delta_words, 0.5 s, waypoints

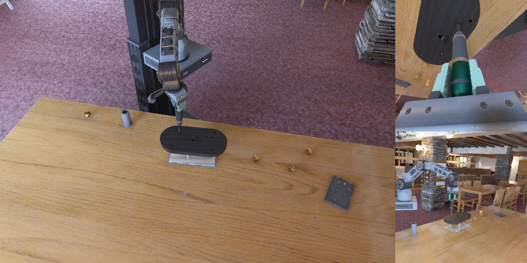R -68 808 905, 16 98 12, -58 0 82, 30. Base. Camera 1088, 1 73 68, 100 -1 0

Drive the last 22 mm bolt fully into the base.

R right 1 up 18 tipaway 0 close 29 B500500500
